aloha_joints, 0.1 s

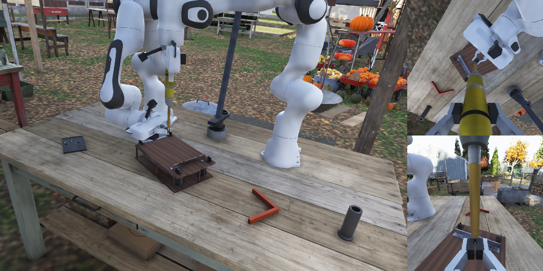R joints 8 18 11 144 107 81 17, 439 -32 189, 0 100 0, 100 0 0, 2. L joints 38 -4 8 113 1 71 -4, 438 -22 402, 0 1 -100, -75 -66 -1, 34. Camera 1263 511 648, -82 -38 -43, -45 89 8
[0.656, -0.072, 0.133, 1.971, 0.011, 1.245, -0.061, 0.42, 0.143, 0.306, 0.188, 2.516, 1.866, 1.416, 0.295, 0.02]

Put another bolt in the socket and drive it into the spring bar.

[0.657, -0.071, 0.133, 1.977, 0.009, 1.238, -0.061, 0.00, 0.143, 0.300, 0.189, 2.518, 1.865, 1.420, 0.298, 0.00]
